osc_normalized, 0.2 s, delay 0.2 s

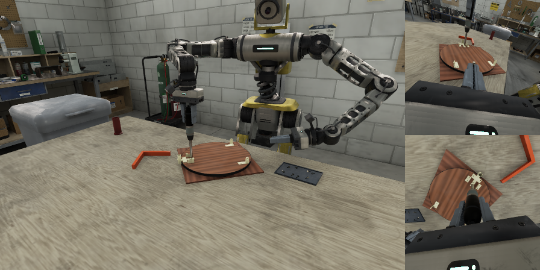R 535 -163 191, 0 0 -100, 0 -100 0, 31. L 391 130 101, 31 -94 -15, -95 -31 0, 2. Base. Camera 1280 328 481, -80 -47 -37, -49 87 -4

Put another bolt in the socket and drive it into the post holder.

[-0.005, 0.001, -0.019, 0.000, 0.000, 0.000, 0.62, 0.000, 0.000, 0.000, 0.000, 0.000, 0.000, 1.00, 0.000, 0.000, 0.000]
